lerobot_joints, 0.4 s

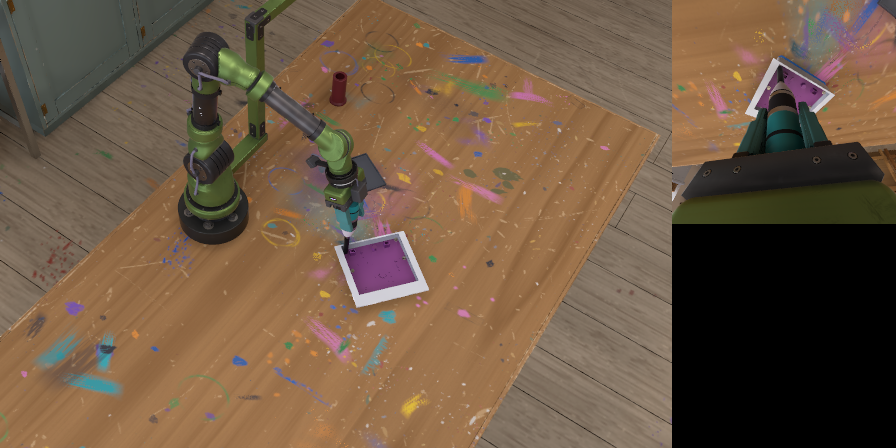R joints -2 -2 14 125 -16 49 2, 334 86 171, 26 2 -97, -5 100 0, 41. Camera 841 -889 1657, -29 51 -81, 83 56 6
{"j1.pos": -2.1, "j2.pos": -2.5, "j3.pos": 13.9, "j4.pos": 125.4, "j5.pos": -16.3, "j6.pos": 49.4, "j7.pos": 2.3, "grip.pos": 43}

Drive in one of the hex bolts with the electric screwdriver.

{"j1.pos": -2.0, "j2.pos": -2.9, "j3.pos": 13.2, "j4.pos": 125.9, "j5.pos": -14.0, "j6.pos": 49.1, "j7.pos": -3.5, "grip.pos": 33}
